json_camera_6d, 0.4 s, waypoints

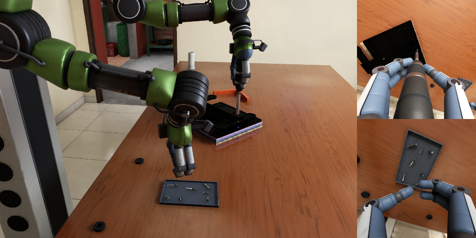R 0 127 740, 1 91 42, 34 39 -85, 10, tips 0 -14 130, 12 13 131, -12 13 131. L 208 -123 1000, 3 90 44, 17 43 -89, 20, tips 0 20 144, 12 -16 146, -12 -17 145. Base. Camera 511, -2 -91 -42
{"right": {"position": [0.000, 0.127, 0.740], "rotation": [0.941, -0.155, 0.301, 0.338, 0.394, -0.854], "gripper": 0.010, "thumb": [0.000, -0.014, 0.130], "index": [0.012, 0.013, 0.131], "middle": [-0.012, 0.013, 0.131]}, "left": {"position": [0.208, -0.123, 1.000], "rotation": [0.986, -0.096, 0.138, 0.166, 0.429, -0.888], "gripper": 0.020, "thumb": [0.000, 0.020, 0.144], "index": [0.012, -0.016, 0.146], "middle": [-0.012, -0.017, 0.145]}, "base": [0.000, 0.000, 0.000]}

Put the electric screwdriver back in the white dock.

{"right": {"position": [0.000, 0.127, 0.741], "rotation": [0.941, -0.155, 0.301, 0.338, 0.394, -0.854], "gripper": 0.010, "thumb": [0.000, -0.014, 0.130], "index": [0.012, 0.013, 0.130], "middle": [-0.012, 0.013, 0.130]}, "left": {"position": [0.208, -0.124, 1.000], "rotation": [0.986, -0.097, 0.138, 0.166, 0.429, -0.888], "gripper": 0.004, "thumb": [0.000, -0.011, 0.128], "index": [0.012, 0.006, 0.136], "middle": [-0.012, 0.008, 0.133]}, "base": [0.000, 0.000, 0.000]}
